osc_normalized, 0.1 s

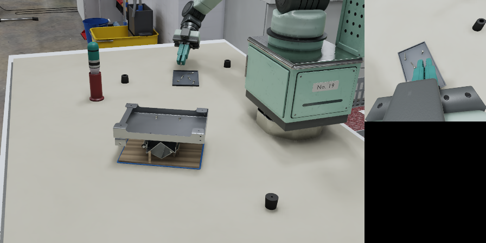R 189 -470 62, 44 66 -61, 83 -55 0, 6. Camera 674 1009 591, -28 -85 -45, -95 31 2

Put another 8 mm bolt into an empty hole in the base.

[0.047, 0.118, 0.037, -0.046, 0.035, -0.010, 1.00]
